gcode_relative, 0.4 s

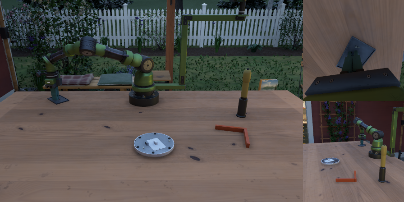R -20 -506 15, 0 0 -100, -99 11 0, 6. Camera 1311 31 539, -92 1 -38, 1 100 0

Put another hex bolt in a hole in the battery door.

G91 G1 X17.5 Y10.3 Z26.8 A-0.3 B-2.8 C4.3 S3.8
